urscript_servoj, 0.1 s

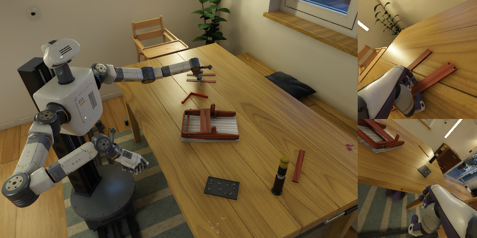R joints 74 72 -70 129 64 -69 46, 477 -249 111, -1 1 -100, 97 25 0, 24, tips 17 19 106, 17 74 107, 7 43 75, -10 40 66, -21 39 59. L joints 49 49 -15 45 8 -83 69, 550 725 -4, 0 0 -100, 6 -100 0, 13, tips 17 -27 106, 18 -65 107, 6 -45 63, -10 -43 56, -22 -41 51. Torso joints 559. Base. Camera 946 -935 1037, -26 73 -63, 96 28 -7
servoj([1.2839, 1.2647, -1.2267, 2.2591, 1.1152, -1.1987, 0.7952]) # right
rq_move(190) # right
set_thumb([0.017, 0.019, 0.106]) # right
set_index([0.017, 0.074, 0.107]) # right
set_middle([0.007, 0.043, 0.075]) # right
set_ring([-0.010, 0.040, 0.066]) # right
set_little([-0.021, 0.039, 0.059]) # right
servoj([0.8595, 0.8500, -0.2668, 0.7876, 0.1429, -1.4534, 1.2074]) # left
rq_move(221) # left
set_thumb([0.017, -0.027, 0.106]) # left
set_index([0.018, -0.065, 0.107]) # left
set_middle([0.006, -0.045, 0.063]) # left
set_ring([-0.010, -0.043, 0.056]) # left
set_little([-0.022, -0.041, 0.051]) # left
set_torso([0.559])
set_base([0.000, 0.000, 0.0000])

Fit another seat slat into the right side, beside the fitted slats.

servoj([1.2978, 1.2165, -1.2183, 2.2180, 1.1583, -1.2503, 0.8572]) # right
set_little([-0.021, 0.040, 0.059]) # right
servoj([0.8689, 0.8561, -0.2660, 0.8011, 0.1417, -1.4753, 1.1998]) # left
rq_move(255) # left
set_thumb([0.018, -0.034, 0.103]) # left
set_index([0.019, -0.057, 0.104]) # left
set_little([-0.021, -0.041, 0.052]) # left
